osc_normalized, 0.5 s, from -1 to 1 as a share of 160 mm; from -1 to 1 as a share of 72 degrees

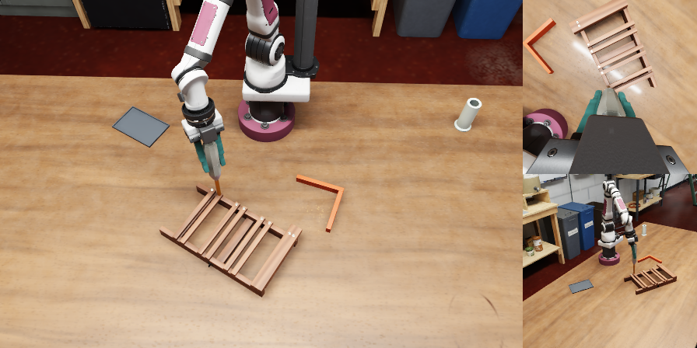R 295 -108 190, 18 11 -98, 50 -87 0, 30. Camera 903 62 1084, -55 -5 -84, -6 100 -3

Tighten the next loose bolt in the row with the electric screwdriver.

[0.002, 0.000, -0.006, 0.000, 0.000, 0.000, 1.00]
